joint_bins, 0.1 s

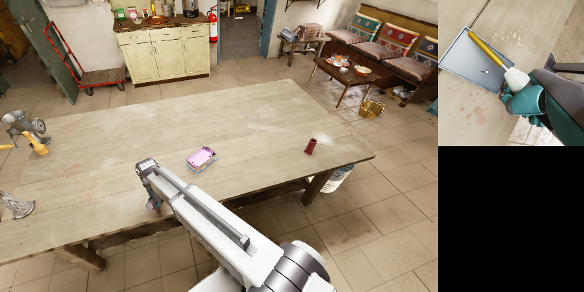R joints -30 74 150 10 -85 126, 541 344 28, -11 63 -77, -27 -76 -59, 0, tips 37 65 102, 19 31 75, 6 29 74, -8 25 72, -21 27 71. Torso joints 685. Base. Camera 30 151 904, 66 -19 -73, -27 -96 0

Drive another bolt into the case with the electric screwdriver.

129 128 126 131 131 130 0 128 128 128 128 128 128 127 127 128 128 128 128 128 128 128 128 128 128 128
